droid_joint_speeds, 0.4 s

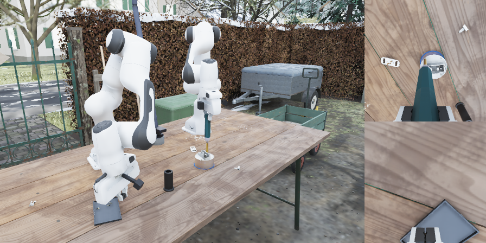R joints 35 27 -55 141 60 37 93, 478 -536 841, 7 15 -99, 31 -94 -12, 2. L joints 35 -6 10 139 1 47 -70, 399 26 1011, 1 0 -100, 92 -39 1, 28. Camera 1232 -954 1387, -69 66 -30, 69 72 0

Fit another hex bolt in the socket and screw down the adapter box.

[-0.11, -0.28, 0.25, -0.09, -0.06, 0.11, -1.04, 1.00, 0.00, 0.01, 0.00, 0.00, 0.00, -0.01, 0.00, 1.00]
